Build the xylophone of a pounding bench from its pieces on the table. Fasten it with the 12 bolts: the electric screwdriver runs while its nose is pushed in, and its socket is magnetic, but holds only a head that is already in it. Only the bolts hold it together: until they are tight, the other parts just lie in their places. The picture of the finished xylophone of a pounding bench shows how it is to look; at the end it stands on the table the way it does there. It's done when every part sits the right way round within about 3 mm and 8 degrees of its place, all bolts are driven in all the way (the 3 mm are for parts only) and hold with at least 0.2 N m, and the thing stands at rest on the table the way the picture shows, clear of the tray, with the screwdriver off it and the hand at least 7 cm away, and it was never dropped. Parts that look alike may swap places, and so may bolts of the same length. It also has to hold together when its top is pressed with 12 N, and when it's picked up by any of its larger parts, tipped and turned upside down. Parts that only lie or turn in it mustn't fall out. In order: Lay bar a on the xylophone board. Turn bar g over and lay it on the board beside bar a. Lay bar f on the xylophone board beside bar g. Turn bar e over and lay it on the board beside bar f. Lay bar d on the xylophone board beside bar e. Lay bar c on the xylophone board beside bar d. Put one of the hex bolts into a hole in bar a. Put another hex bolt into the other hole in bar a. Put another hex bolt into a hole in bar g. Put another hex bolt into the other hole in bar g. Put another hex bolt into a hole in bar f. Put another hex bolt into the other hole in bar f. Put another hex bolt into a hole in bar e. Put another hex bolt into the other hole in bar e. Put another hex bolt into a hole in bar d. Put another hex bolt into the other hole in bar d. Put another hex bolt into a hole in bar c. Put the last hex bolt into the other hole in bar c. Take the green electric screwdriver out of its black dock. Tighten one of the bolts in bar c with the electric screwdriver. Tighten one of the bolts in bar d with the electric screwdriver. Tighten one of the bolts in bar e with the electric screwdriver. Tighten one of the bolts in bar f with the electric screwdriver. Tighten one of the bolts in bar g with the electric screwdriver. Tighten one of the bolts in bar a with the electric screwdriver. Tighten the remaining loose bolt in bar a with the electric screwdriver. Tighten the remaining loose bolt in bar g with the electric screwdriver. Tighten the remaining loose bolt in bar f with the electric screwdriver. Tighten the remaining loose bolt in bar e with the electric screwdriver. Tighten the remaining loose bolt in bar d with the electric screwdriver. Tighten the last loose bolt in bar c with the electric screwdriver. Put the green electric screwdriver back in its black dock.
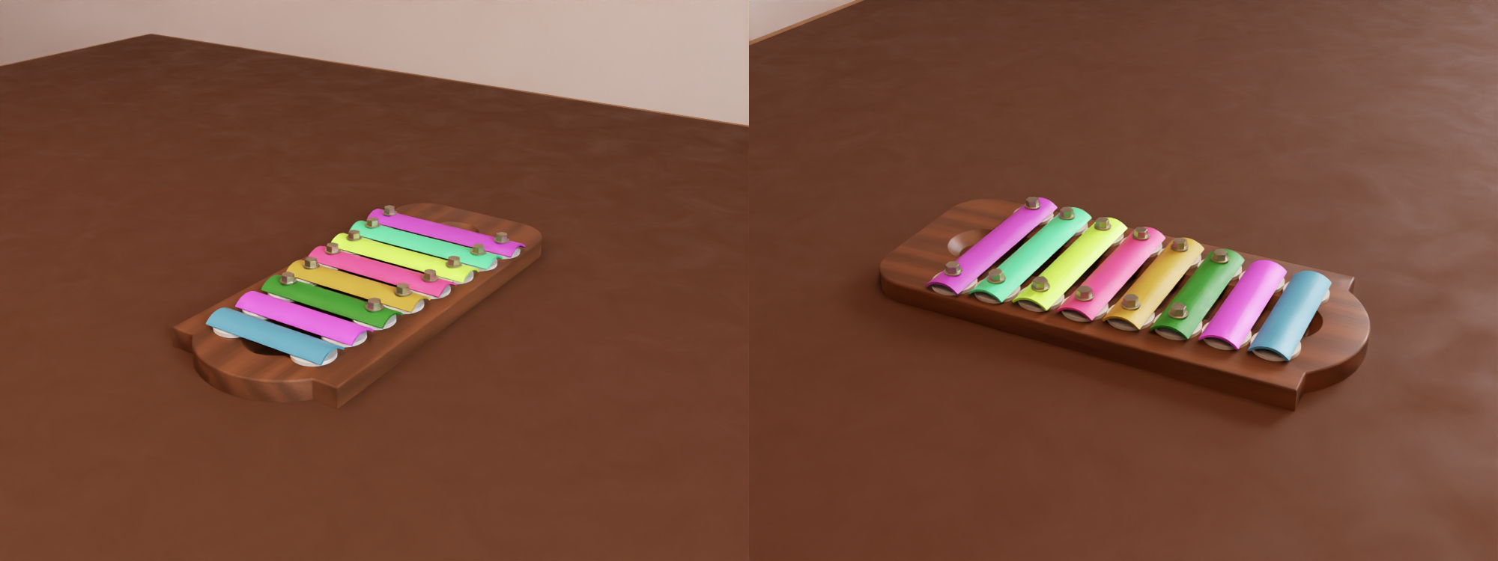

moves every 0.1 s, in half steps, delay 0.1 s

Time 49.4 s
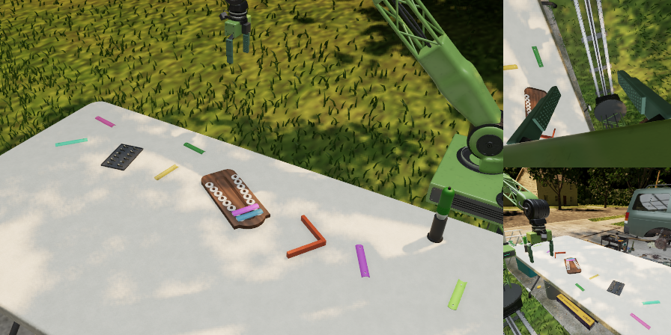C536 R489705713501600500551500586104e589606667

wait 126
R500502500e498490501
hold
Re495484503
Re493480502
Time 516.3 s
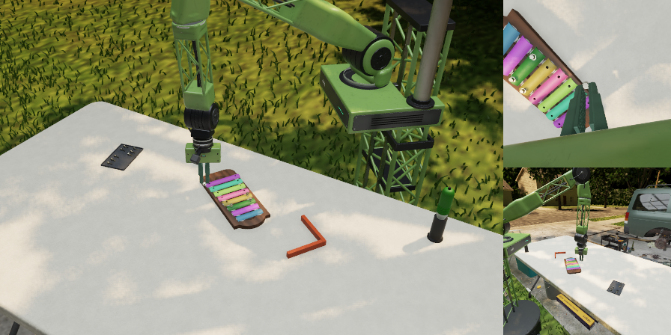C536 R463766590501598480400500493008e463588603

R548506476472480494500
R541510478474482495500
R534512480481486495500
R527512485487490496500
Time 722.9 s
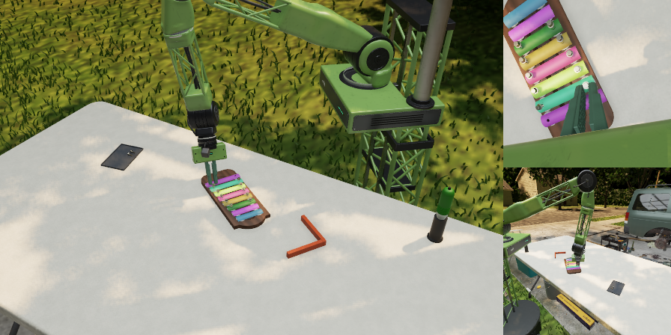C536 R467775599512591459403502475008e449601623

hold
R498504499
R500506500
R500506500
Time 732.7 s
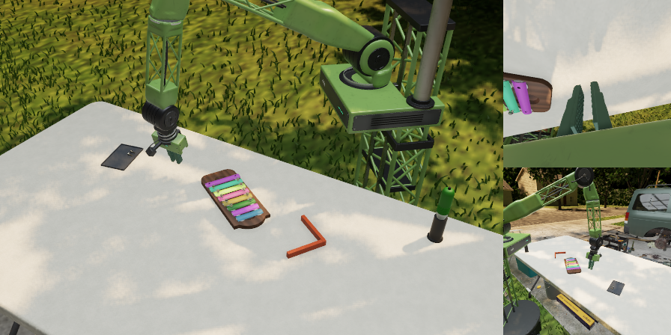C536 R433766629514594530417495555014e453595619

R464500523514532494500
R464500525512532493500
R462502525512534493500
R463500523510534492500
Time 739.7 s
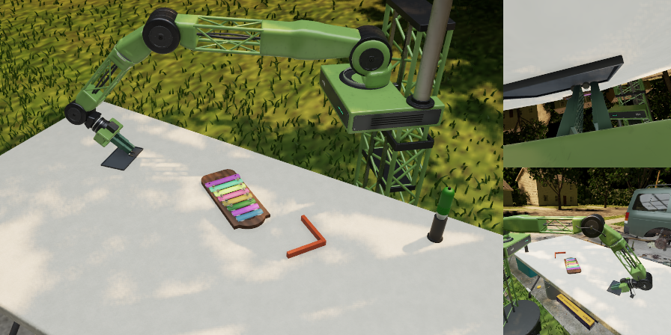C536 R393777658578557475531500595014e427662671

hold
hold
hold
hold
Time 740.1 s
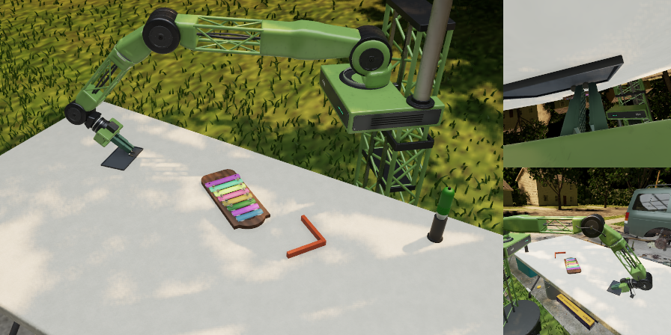C536 R393777658578557475531500595008e427662671

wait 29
R502490499500498500500
R505474497
R511464497503492505500
R515462498505484512500
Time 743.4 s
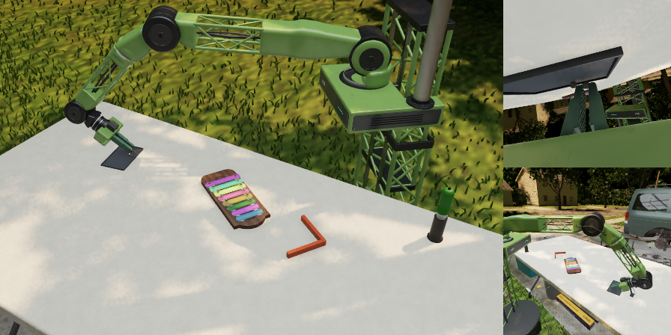C536 R393775658579557476530500595008e427659671

R521466493506476516500
R527470493505470518500
R532476488506468516500
R538482483506466514500
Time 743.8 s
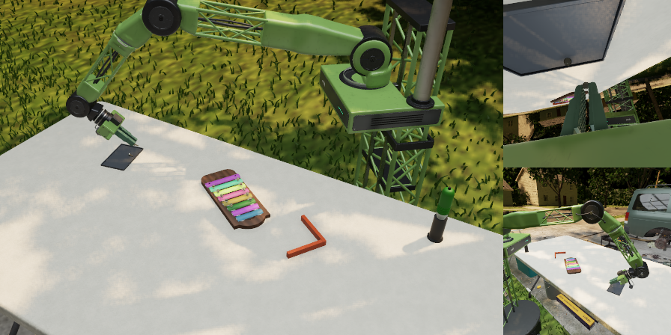C536 R398767657575566491514499599008e429641664

R538490482505464514500
R538494482503464511500
R540496484501464511500
R539498488500464508500
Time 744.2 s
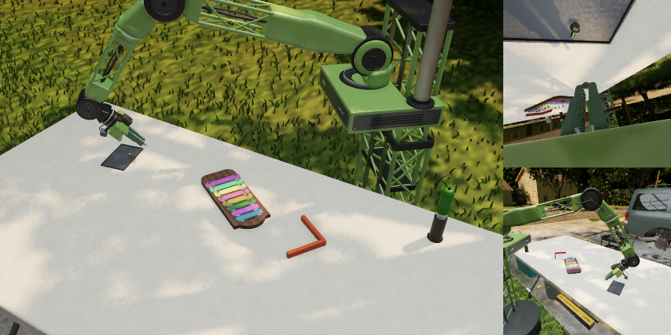C536 R407765653566574514484495599008e435624649

R539498488498464508500
R537500487498464508500
R537500487496464505500
R535498487495464505500
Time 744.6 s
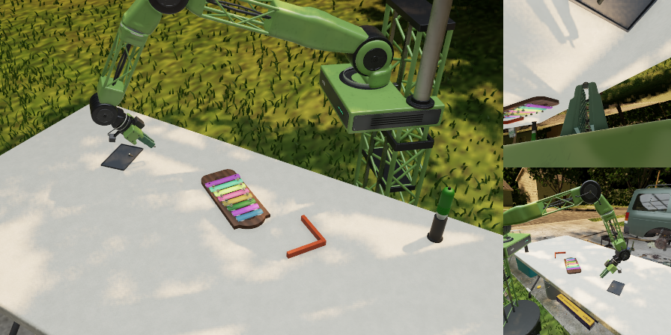C536 R415765651555578530458495590008e439615639

R537500485495464505500
R537500485495464505500
R535502485493464502500
R537502487491466502500
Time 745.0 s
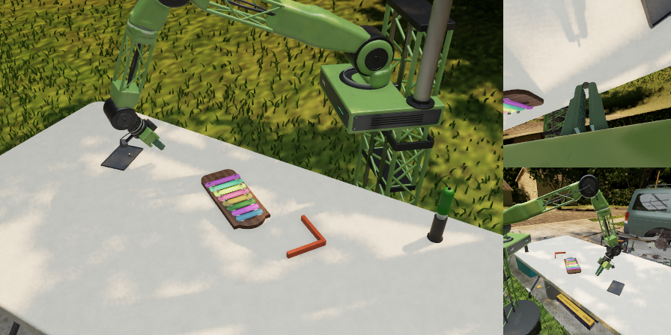C536 R422765648544581539437497578008e443609632

R536500489489466501500
R536498489489464501500
R537500487490466499500
R535500485488466499500
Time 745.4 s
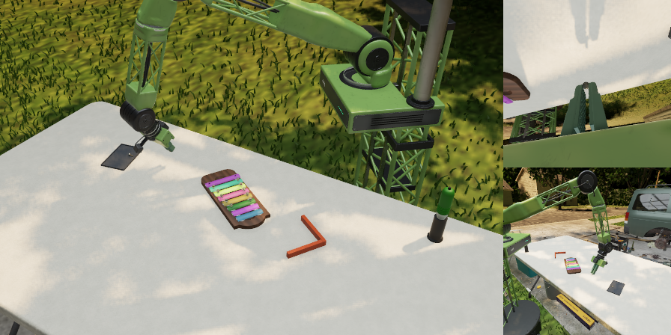C536 R431766645530585544416501555008e448601625

R535500487488466499500
R535500485486466498500
R534500482484466498500
R536498481484468498500
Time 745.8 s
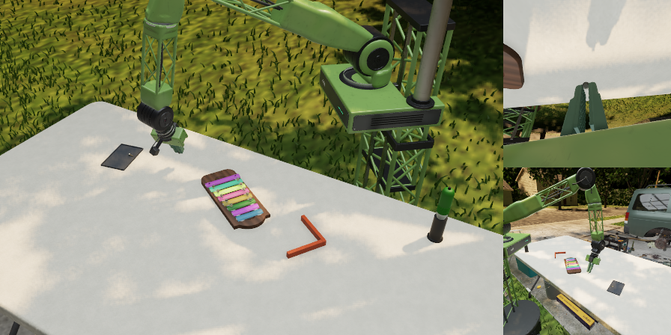C536 R437766642521588542406506533008e451597622

R538498482484468498500
R538498482482468497500
R538498482483470495500
R539500480481470495500
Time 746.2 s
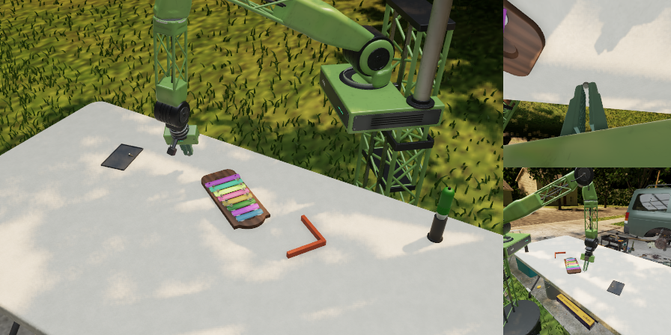C536 R446766637512593534401511504008e456590620

R539500478479470494500
R541500480479470494500
R543502481479472494500
R543504481477472494500
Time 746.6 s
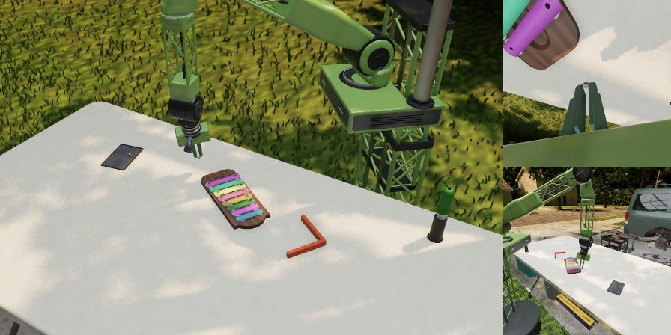C536 R455766631509597522403513479008e457587620

R542504483475472493500
R544502483475474493500
R540500484478478496500
R533500486481482495500
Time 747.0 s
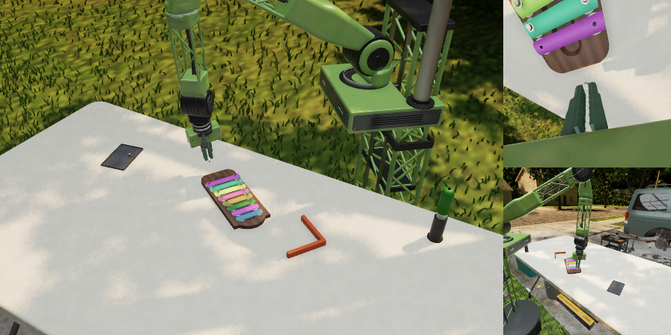C536 R463766627510599508409512460008e457587622

R528504489483484493500
R527504487483484493500
R536504481479482492500
R543504479474480491500
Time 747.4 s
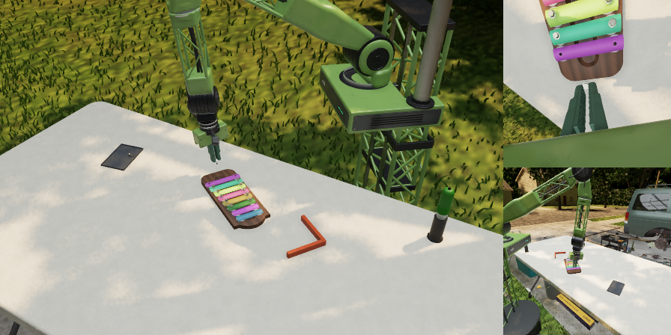C536 R470767624513599496416509446008e456587625

R543504481473480493500
R540506484475484493500
R530508488481488493500
R521510491487490494500
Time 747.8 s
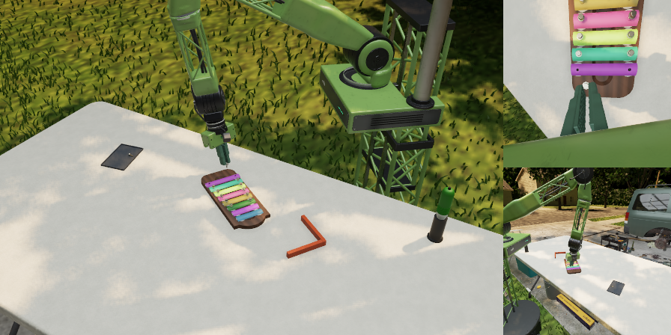C536 R480768618521595478426501433008e452592630

R519510493492496498500
R516510494
R512510495500500500500
R509510496
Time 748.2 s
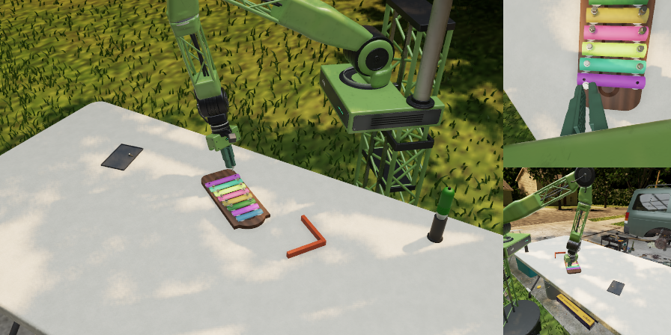C536 R484770617523594475428499430008e450596629

R508506500
R506504502
R502502499
R501502498
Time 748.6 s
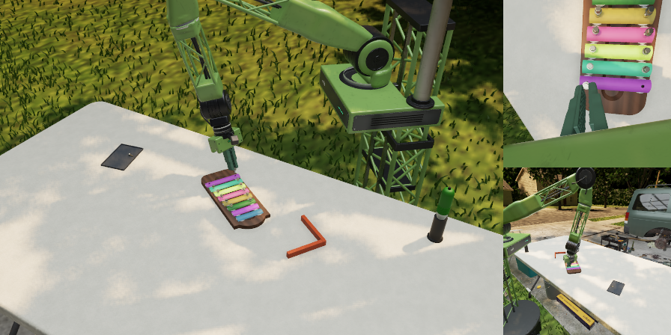C536 R485771616523594475428499430008e449597628

hold
R500500500
hold
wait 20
R500504500
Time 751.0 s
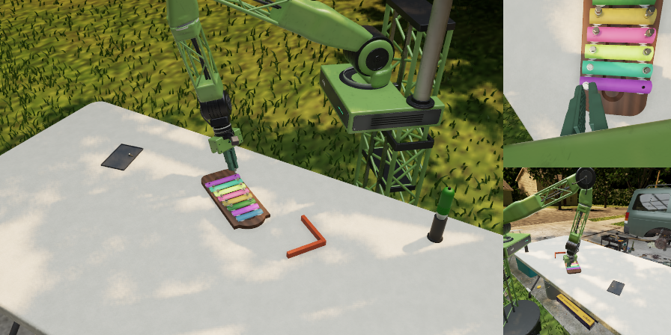C536 R485771616523594475428499430008e449597628

R500506500
R500510500
R500512500
R500510500
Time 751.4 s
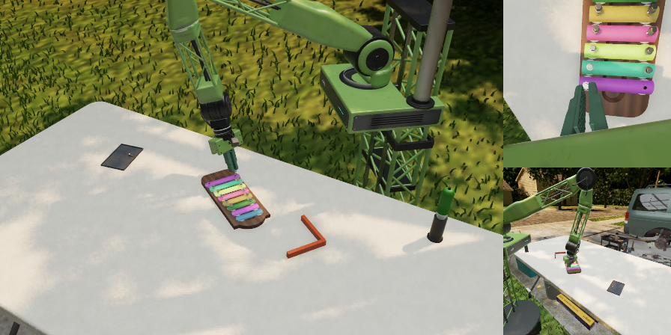C536 R485774616523594475428499430008e448600628

hold
R501502502
hold
R499502502
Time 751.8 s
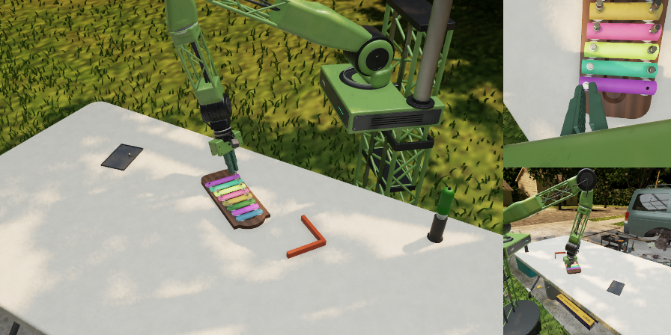C536 R485774616523594475428499430008e448600628

R500502500
hold
R501502498
hold
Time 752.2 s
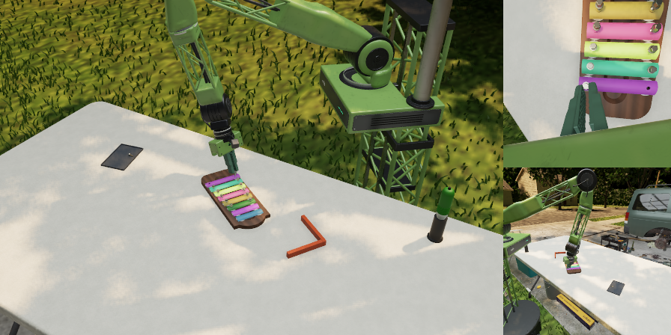C536 R485775616523594475428499430008e448601627

R502500501
hold
R501500502
R499500502
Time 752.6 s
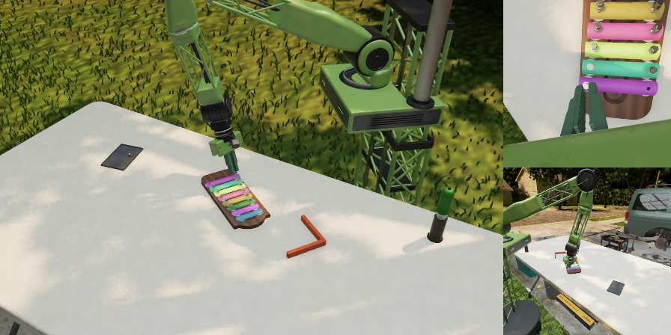C536 R486775617523594475428499430008e448601628

hold
R498500499
R499500498
hold
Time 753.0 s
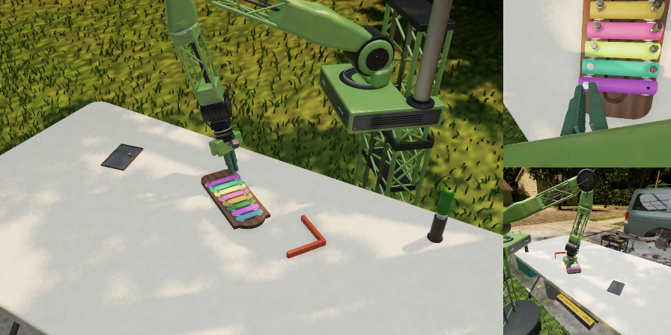C536 R485775616523594475428499430008e448601628

R501502498
R500504500
R498506499
R498506499
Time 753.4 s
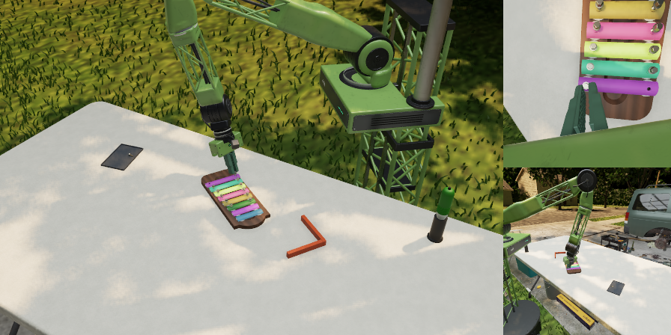C536 R485775616523594475428499430008e447602627

R500506500
hold
R500502500
hold
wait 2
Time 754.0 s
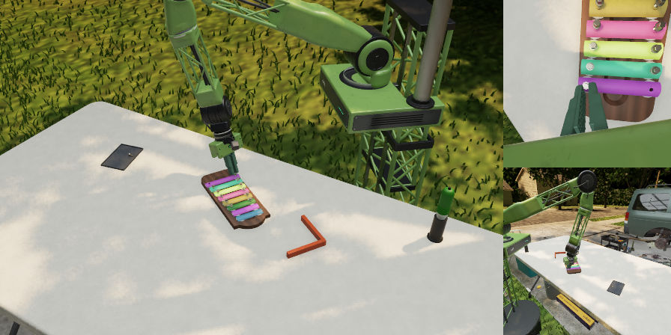C536 R485776616524594475428499430008e447603627

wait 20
R500502500500500500514
R500502500500500500506
hold
hold
hold
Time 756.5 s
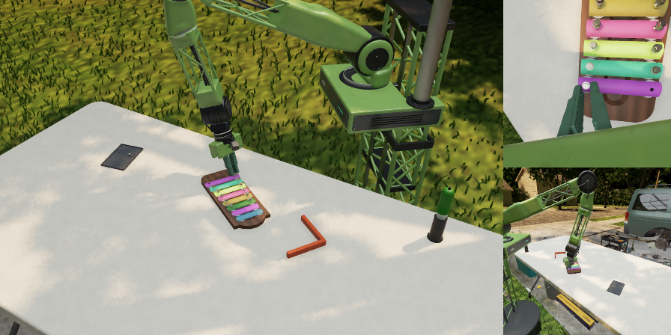C536 R485776616524594475428499430014e447603627

hold
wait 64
R498494501502500501500
R493480504504502501500
R486470506508506502500
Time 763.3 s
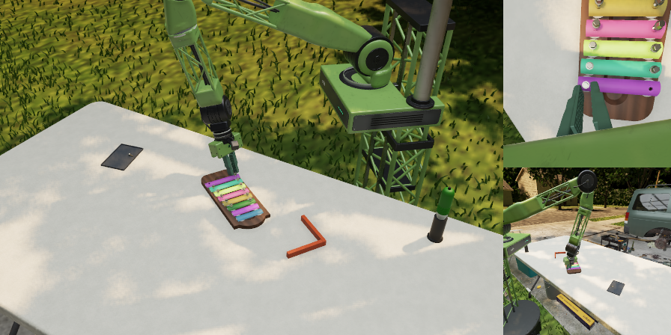C536 R485775617523594476428500431014e448600627

R480470511515510504500
R474474511523516506500
R465480513526520505500
R458488515528522506500
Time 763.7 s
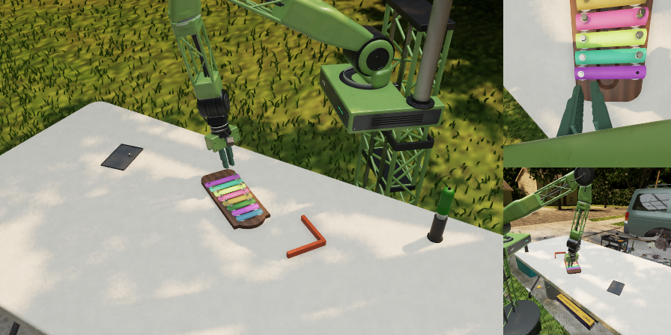C536 R479769620518598488420507440014e454591624

R453494518527524507500
R456494517527526507500
R455494519525526507500
R456496517524526504500
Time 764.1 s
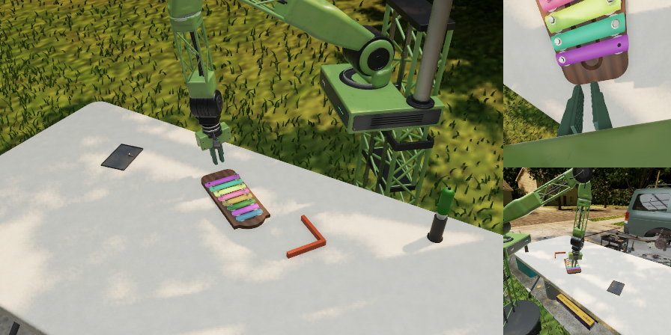C536 R469768624512599505410513459014e457588620

R456498515524528504500
R456498515524528504500
R456498515522528504500
R456500515520530503500
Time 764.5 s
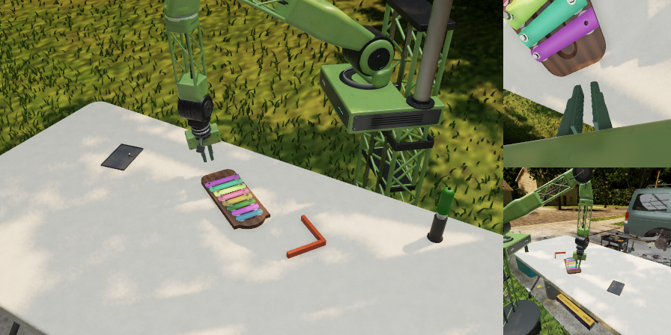C536 R461767628512598517403516479014e457588619

R458502515520530503500
R458502515520530503500
R460500516519530505500
R460500516518532503500
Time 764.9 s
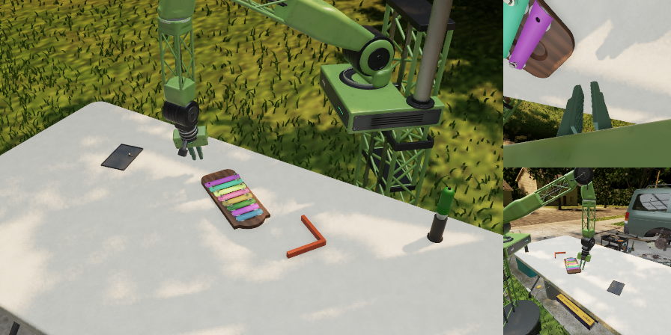C536 R451767633516594530401514508014e456591618

R460500516516532502500
R463500515516532502500
R465500515516532502500
R465500515514532502500
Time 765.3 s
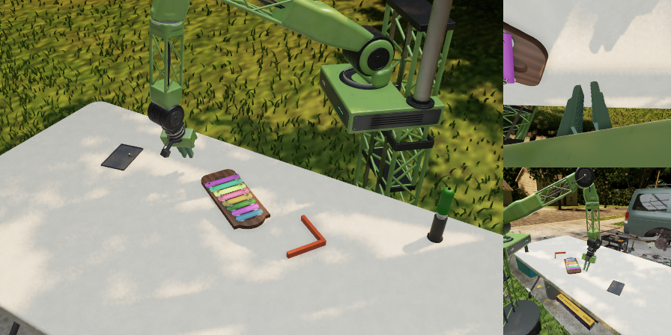C536 R443767636523590536407510534014e453595620

R465498513512532501500
R466498511512534501500
R466498511513534499500
R465500513511534499500
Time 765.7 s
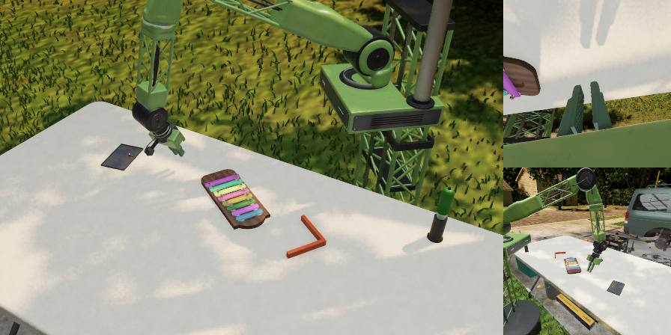C536 R435766639532587537419506558014e449600624

R465502513511534499500
R465504515509534498500
R463502513509534498500
R465500515509534496500
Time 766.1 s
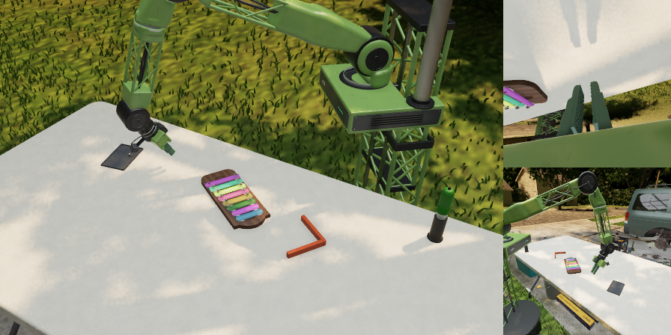C536 R428766643543584533437501578014e445606631

R465502515507534496500
R464502517505536495500
R466500518505536495500
R465502513506534493500
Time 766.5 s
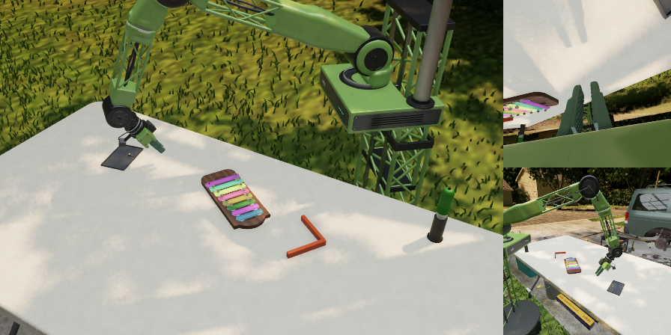C536 R420766646554581524461499592014e440613639

R462500510504534493500
R460498510502534492500
R461498512503534490500
R461500512501536490500
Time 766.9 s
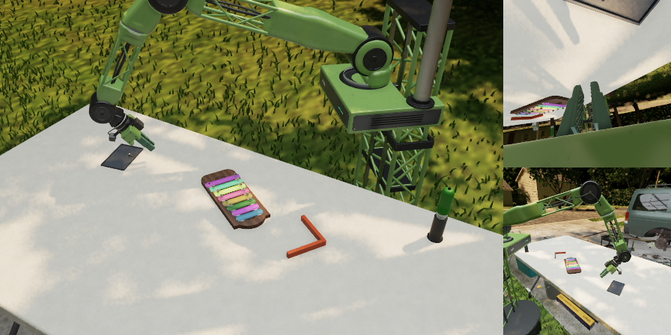C536 R412766648564576511486498599014e436621648

R459500512499536489500
R458500511499534489500
R458502511499534487500
R459504514497534487500
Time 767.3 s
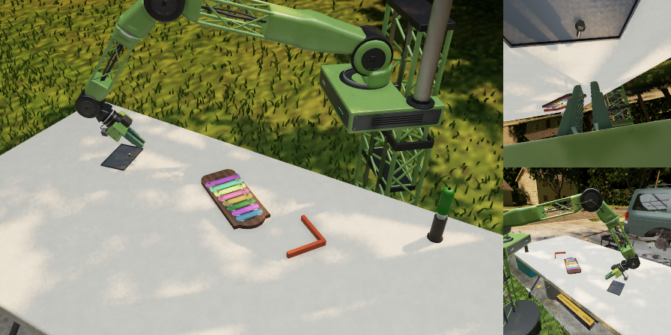C536 R404766650570571495509498600014e433629656

R458506515495532486500
R459506514494530484500
R464512511492528483500
R468518510493524488500
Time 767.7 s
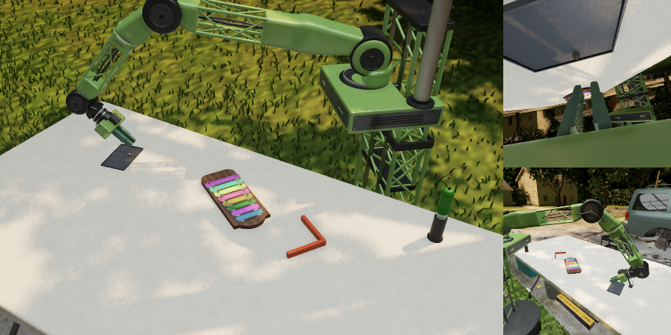C536 R394767653574561473535499594014e428646669

R473520509496518491500
R478518506498510493500
R484518506
R488516505
